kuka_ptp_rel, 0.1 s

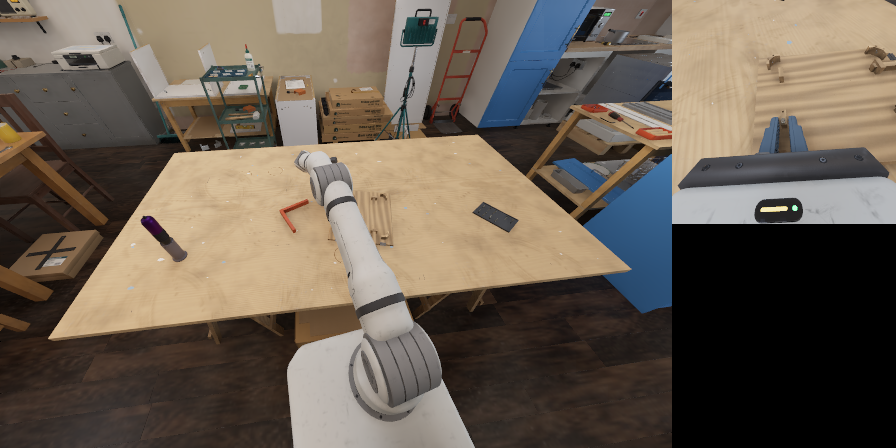R joints -4 70 49 -45 91 -53, 725 -107 38, -29 -72 -63, -93 36 1, 13. Torso joints 405. Base. Head -14 48. Camera 0 130 675, 65 -17 -74, -25 -97 0

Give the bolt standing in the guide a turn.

PTP_REL {A1 0.00, A2 -0.19, A3 0.02, A4 0.00, A5 0.12, A6 -0.12}
